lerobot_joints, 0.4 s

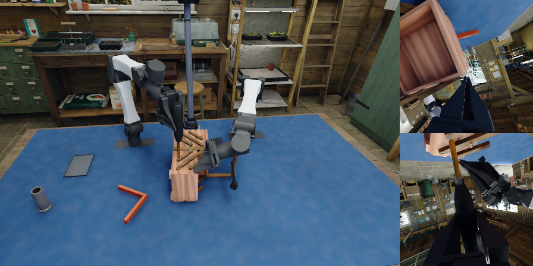R joints 31 -16 106 20 90 0, 410 -92 301, 81 48 -32, -51 86 -1, 35. L joints 24 31 79 28 24 -79, 484 -38 166, -11 -95 -30, 80 -27 54, 3. Camera 1113 -134 744, -82 14 -55, 15 99 2
{"right_j1.pos": 30.7, "right_j2.pos": -16.3, "right_j3.pos": 105.5, "right_j4.pos": 19.5, "right_j5.pos": 90.0, "right_j6.pos": -0.4, "right_grip.pos": 46, "left_j1.pos": 23.8, "left_j2.pos": 30.9, "left_j3.pos": 78.6, "left_j4.pos": 27.6, "left_j5.pos": 24.1, "left_j6.pos": -78.7, "left_grip.pos": 4}

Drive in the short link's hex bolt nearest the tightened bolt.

{"right_j1.pos": 30.7, "right_j2.pos": -16.4, "right_j3.pos": 106.6, "right_j4.pos": 18.6, "right_j5.pos": 90.3, "right_j6.pos": -0.4, "right_grip.pos": 33, "left_j1.pos": 23.8, "left_j2.pos": 30.9, "left_j3.pos": 78.6, "left_j4.pos": 27.6, "left_j5.pos": 24.2, "left_j6.pos": -78.7, "left_grip.pos": 5}
